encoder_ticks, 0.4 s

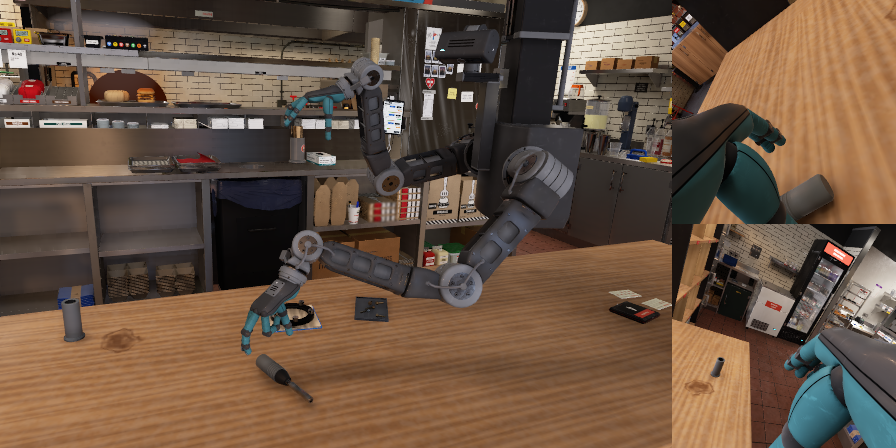R joints 71 -10 -25 93 4 -109 35, 596 12 517, 30 16 -94, 95 -3 30, 96, tips 15 -12 123, 21 106 124, 4 106 125, -13 107 122. L joints 35 15 -10 74 -10 -82 43, 672 370 79, -4 5 -100, -76 -65 0, 96, tips 16 12 123, 24 -105 124, 7 -106 125, -10 -40 66. Torso joints 326. Base. Camera 583 1361 623, -5 -96 -27, -100 4 3
2853,1936,1763,3112,2095,808,2447,96,15,-12,123,21,106,124,4,106,125,-13,107,122,2448,2218,1934,2890,1940,1110,2532,96,16,12,123,24,-105,124,7,-106,125,-10,-40,66,326,0,0,2048

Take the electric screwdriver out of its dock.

2853,1936,1764,3111,2096,808,2447,96,15,-12,123,21,106,124,4,106,125,-13,107,122,2485,2213,1898,2828,1921,1114,2501,63,15,-7,125,24,-85,125,7,-86,125,-10,-40,66,326,0,0,2048
